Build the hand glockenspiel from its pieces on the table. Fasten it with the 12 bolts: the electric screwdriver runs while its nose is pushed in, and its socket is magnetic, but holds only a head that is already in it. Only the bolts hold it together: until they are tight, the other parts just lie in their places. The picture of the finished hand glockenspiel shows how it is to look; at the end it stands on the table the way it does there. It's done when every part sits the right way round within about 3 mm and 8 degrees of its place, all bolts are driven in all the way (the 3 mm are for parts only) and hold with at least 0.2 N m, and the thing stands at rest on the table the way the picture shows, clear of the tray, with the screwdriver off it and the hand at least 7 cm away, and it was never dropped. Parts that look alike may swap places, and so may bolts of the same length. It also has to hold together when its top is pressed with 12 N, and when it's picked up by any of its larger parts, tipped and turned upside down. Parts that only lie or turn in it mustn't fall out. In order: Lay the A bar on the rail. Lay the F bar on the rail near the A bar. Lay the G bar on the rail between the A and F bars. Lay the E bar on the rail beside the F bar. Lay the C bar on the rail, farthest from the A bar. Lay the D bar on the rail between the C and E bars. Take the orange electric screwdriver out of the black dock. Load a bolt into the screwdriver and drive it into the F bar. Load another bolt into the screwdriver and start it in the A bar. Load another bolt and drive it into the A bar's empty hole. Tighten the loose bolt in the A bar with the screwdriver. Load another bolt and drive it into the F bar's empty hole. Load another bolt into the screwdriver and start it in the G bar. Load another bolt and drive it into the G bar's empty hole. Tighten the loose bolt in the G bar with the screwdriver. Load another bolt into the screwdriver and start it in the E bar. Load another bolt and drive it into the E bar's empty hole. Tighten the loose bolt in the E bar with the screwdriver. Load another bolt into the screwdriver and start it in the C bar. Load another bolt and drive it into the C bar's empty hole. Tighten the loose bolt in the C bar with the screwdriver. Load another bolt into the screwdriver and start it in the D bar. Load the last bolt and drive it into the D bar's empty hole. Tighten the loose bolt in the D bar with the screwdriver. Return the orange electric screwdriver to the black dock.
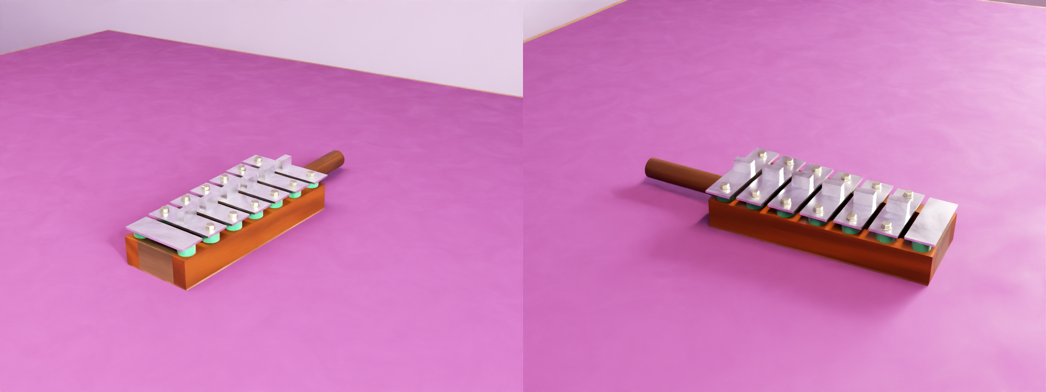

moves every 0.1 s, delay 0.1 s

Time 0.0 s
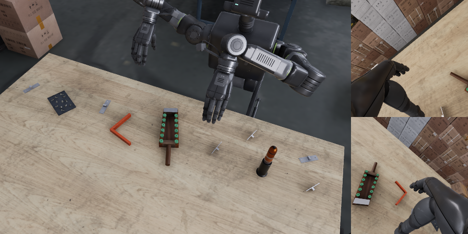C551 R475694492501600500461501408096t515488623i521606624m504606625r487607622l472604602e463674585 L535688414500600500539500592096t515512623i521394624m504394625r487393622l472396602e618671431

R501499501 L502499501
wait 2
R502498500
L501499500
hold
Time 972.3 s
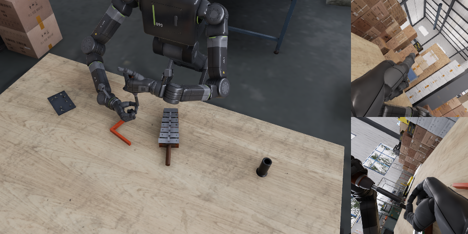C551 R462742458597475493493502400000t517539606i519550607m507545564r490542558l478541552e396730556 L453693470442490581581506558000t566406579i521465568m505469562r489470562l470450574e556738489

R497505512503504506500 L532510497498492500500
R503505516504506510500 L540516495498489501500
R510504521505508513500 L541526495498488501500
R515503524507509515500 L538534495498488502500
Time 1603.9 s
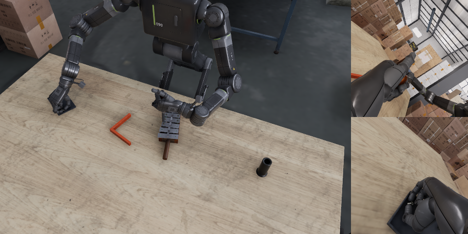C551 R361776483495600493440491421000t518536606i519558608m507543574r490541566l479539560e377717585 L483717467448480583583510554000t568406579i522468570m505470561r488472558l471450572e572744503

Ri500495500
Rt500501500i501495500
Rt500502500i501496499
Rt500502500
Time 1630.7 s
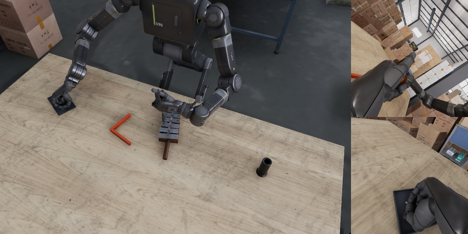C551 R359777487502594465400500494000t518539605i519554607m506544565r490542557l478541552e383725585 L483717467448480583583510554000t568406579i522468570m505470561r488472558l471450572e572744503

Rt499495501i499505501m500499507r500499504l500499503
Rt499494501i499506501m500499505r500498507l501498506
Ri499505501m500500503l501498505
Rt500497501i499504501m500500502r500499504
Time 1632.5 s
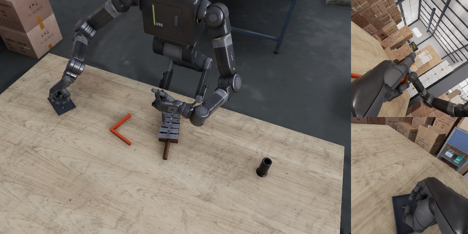C551 R359768488502594465400500494003t517534606i518561608m506543574r490540566l479539560e381723586 L483717467448480583583510554000t568406579i522468570m505470561r488472558l471450572e572744503

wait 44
R500498501500499500500
R500497502501497501500t500499500i500501500
R501497503501493501500
R501497504502489502500
R501496505503485503500
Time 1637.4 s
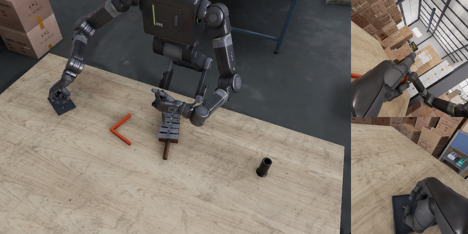C551 R359768488504594467401499485005t517533606i518562608m506543574r490540566l479539560e380721588 L483717467448480583583510554000t568406579i522468570m505470561r488472558l471450572e572744503

R501496505503482504500
R502496505503480504500
R502496505504480503500
R501495504504480503500
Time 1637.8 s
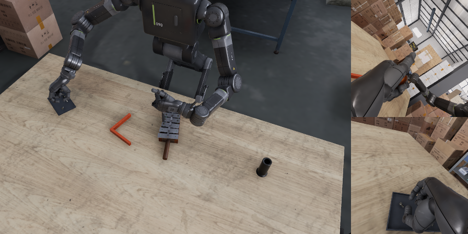C551 R360767491507596474409495459005t517533606i518562608m506543574r490540566l479539560e377715593 L483717467448480583583510554000t568406579i522468570m505470561r488472558l471450572e572744503

R501496504503480504500
R502498505503480504500
R502500505504481503500e493483507
R501501504504481503500
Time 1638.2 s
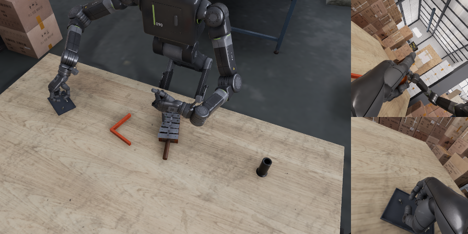C551 R360766493508598481424494435005t517533606i518562608m506543574r490540566l479539560e374709597 L483717467448480583583510554000t568406579i522468570m505470561r488472558l471450572e572744503

R500502505503480504500
R501503506503480504500
R501502505503481504500
R501502505504481504500
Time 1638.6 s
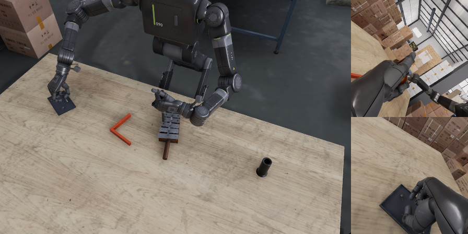C551 R360768495507599488445494417005t517533606i518562608m506543574r490540566l479539560e372704599 L483717467448480583583510554000t568406579i522468570m505470561r488472558l471450572e572744503

R501502505504480503500
R501502505504480503500
R501502504503480504500
R502502504503481504500
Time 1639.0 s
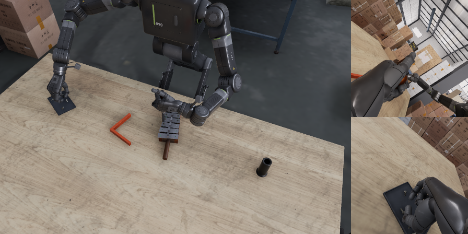C551 R361769497505600495471496404005t517533606i518562608m506543574r490540566l479539560e371701598 L483717467448480583583510554000t568406579i522468570m505470561r488472558l471450572e572744503

R502502504503482504500
R502504504503485503500
R502506503502489502500
R502507502502493501500
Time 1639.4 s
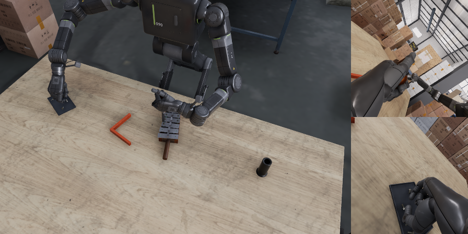C551 R361771499501600499491499400005t517533606i518562608m506543574r490540566l479539560e371701597 L483717467448480583583510554000t568406579i522468570m505470561r488472558l471450572e572744503

R502506501
R502504500
hold
hold
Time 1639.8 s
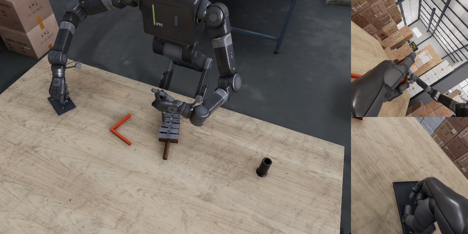C551 R361774499501600500494500400005t517533606i518562608m506543574r490540566l479539560e371702597 L483717467448480583583510554000t568406579i522468570m505470561r488472558l471450572e572744503

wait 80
R500498500
R500496501
R500492501
R501489500
R501488499
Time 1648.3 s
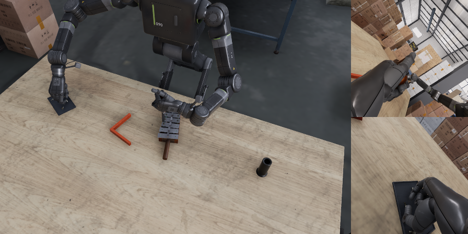C551 R361772499501600500494500400005t517533606i518562608m506543574r490540566l479539560e371701597 L483717467448480583583510554000t568406579i522468570m505470561r488472558l471450572e572744503

R501490499
R501492500
hold
hold
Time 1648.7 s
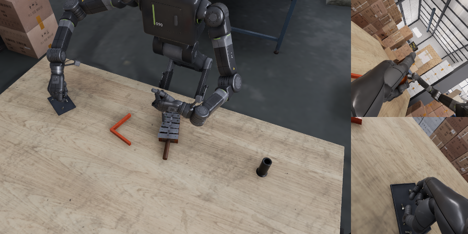C551 R361769499501600500494500400005t517533606i518562608m506543574r490540566l479539560e371700598 L483717467448480583583510554000t568406579i522468570m505470561r488472558l471450572e572744503

hold
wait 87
R501498499499501500500
R501498499499504499500i500499499
R500497498499508498500t500503499i500497498m500500499r500500499l500500499
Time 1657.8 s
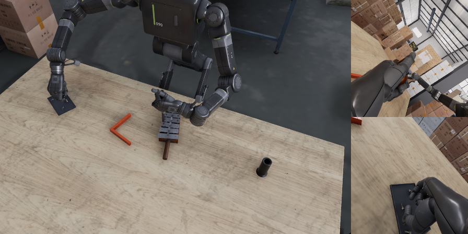C551 R361769498501600500493500400005t517533606i518562608m506543574r490540566l479539560e371700598 L483717467448480583583510554000t568406579i522468570m505470561r488472558l471450572e572744503

R499496497498511498500t501504498i501496498m500500497r500500497l500500497
R500495495497515497500l501500497
R500495495496517496500t500502499m500500497r500500497
R500495494496519496500t499498502i499502502m500500502r500500502l500500502
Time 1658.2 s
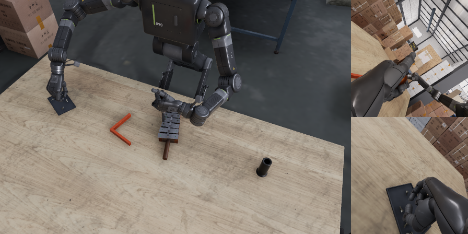C551 R361767497505600496476497403000t518536605i519558606m506543571r490540563l479539557e371701598 L483717467448480583583510554000t568406579i522468570m505470561r488472558l471450572e572744503

R500496494496519496500r500500502l500500502
R500497494497519496500
R500499495497519496500t500499500m500501502r500500501l500500501
R500501495496519496500r500500501
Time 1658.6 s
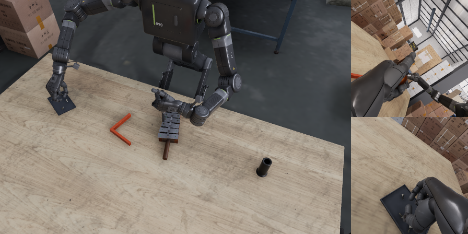C551 R360767494509599489451495413003t517534607i518561608m507543573r490540565l479539559e372704598 L483717467448480583583510554000t568406579i522468570m505470561r488472558l471450572e572744503

R500502495496519496500
R500503495496519495500e503511495
R500503495496519496500
R500504495497519496500
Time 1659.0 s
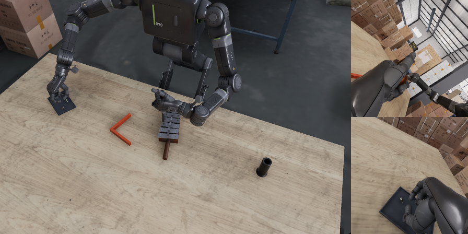C551 R360768492511598481429495430003t517534606i518561608m507544574r490540566l479539559e373708596 L483717468448480583584510554000t568406579i522468570m505470561r488472558l471450572e572745503

R500503495497520496500
R500502495496519496500
R501503496496519496500
R501504496497518496500
